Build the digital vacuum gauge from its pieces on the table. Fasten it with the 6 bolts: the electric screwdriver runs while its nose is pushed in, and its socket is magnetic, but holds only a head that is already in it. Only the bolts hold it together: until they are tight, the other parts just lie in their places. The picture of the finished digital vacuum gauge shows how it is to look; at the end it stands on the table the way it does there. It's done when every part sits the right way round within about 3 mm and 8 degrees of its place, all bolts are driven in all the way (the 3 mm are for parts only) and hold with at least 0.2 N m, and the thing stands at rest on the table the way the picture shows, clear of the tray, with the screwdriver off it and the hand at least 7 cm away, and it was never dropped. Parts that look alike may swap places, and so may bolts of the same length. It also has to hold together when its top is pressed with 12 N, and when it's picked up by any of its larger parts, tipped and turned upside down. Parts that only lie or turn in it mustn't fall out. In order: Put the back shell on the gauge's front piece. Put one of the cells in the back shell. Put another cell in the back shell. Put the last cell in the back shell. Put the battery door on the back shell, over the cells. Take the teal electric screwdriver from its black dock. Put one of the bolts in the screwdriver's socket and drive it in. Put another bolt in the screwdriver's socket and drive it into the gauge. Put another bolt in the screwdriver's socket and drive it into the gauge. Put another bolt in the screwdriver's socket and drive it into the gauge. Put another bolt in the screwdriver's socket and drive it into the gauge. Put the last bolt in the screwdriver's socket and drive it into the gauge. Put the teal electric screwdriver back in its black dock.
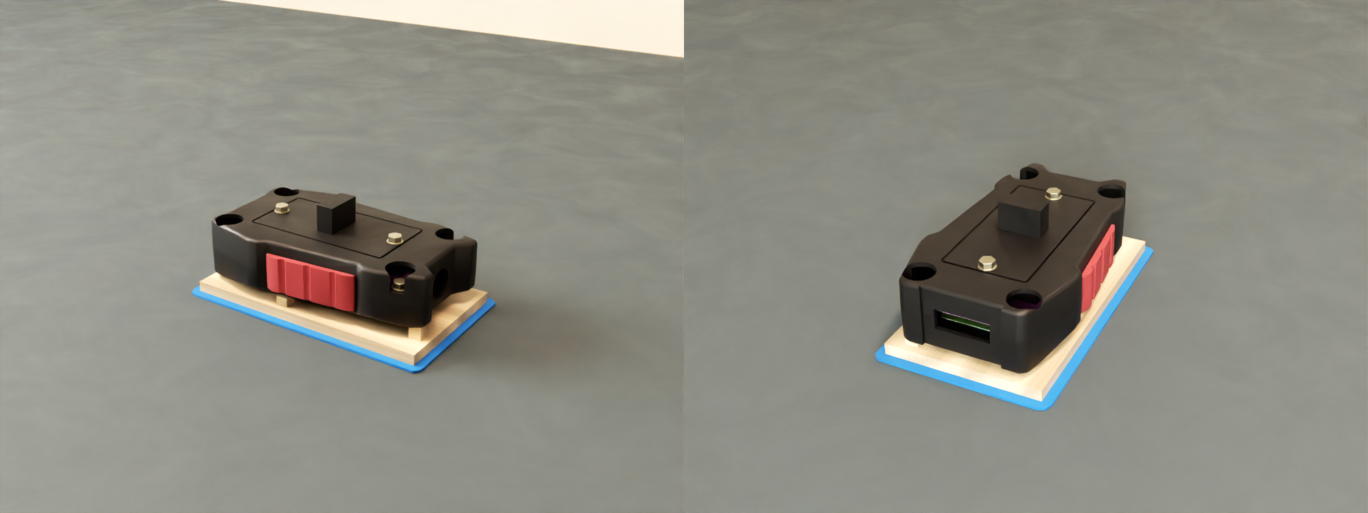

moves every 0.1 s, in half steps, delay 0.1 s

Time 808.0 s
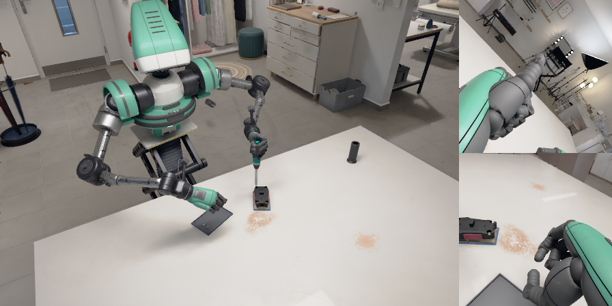C535 R477714476531587539591484463004t518533607i518561608m507544574r490540566l479539560e361685493 L509676507447499415415503553000t566405580i522463566m505465567r489471562l473463570e527670642

L499502503
L499506503
L499508503502500499500
L501508502
L501510502
L498510501
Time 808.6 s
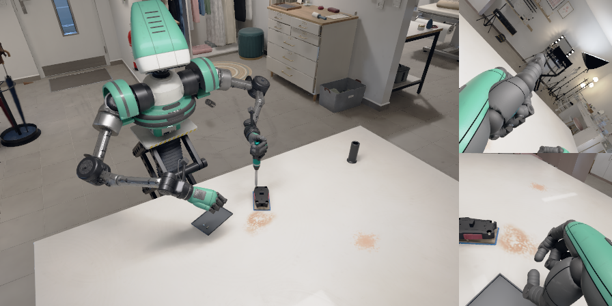C535 R477714476531587539591484463004t518533607i518561608m507544574r490540566l479539560e361685493 L509678507447499415415503553000t566405580i522463566m505465567r489471562l473463570e526671643

L497508502
L498506501
hold
L498502501
hold
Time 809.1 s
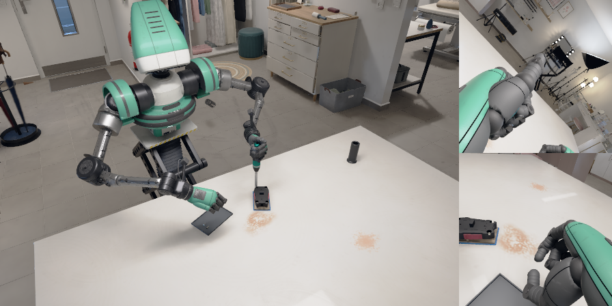C535 R477714476531587539591484463004t518533607i518561608m507544574r490540566l479539560e361685493 L509679507447499415415503553000t566405580i522463566m505465567r489471562l473463570e526672642

hold
L500500500502500499500
hold
L501500502
hold
hold
